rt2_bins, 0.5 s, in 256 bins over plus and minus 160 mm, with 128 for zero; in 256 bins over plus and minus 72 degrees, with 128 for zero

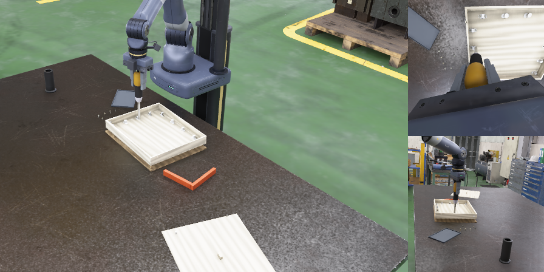R 478 247 183, 0 0 -100, -21 98 0, 36. Base. Camera 1514 1648 1062, -60 -59 -54, -73 68 5

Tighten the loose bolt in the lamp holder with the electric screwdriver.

0 128 128 128 128 128 128 255 128 128 128
